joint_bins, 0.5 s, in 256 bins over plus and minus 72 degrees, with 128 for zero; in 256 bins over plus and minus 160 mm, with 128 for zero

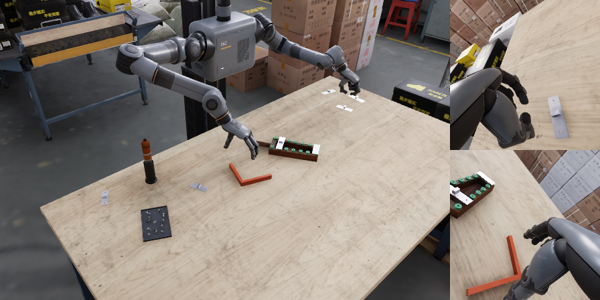R joints 17 101 -34 132 74 -34 21, 496 -288 134, 0 0 -100, 87 50 0, 96, tips 17 -13 122, 29 106 123, 6 107 125, -18 107 121. L joints -25 51 14 121 29 -67 45, 432 514 67, 0 0 -100, -85 -52 0, 5, tips 17 -31 108, 25 -61 109, 6 -44 75, -13 -40 66. Torso joints 602. Base. Camera 1363 -1083 991, -62 51 -59, 64 77 -1

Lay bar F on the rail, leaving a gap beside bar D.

128 129 128 128 129 128 128 255 128 128 128 128 128 128 128 128 128 128 128 128 133 125 113 123 115 131 136 12 128 128 128 128 128 128 128 128 128 128 128 128 127 128 128 128
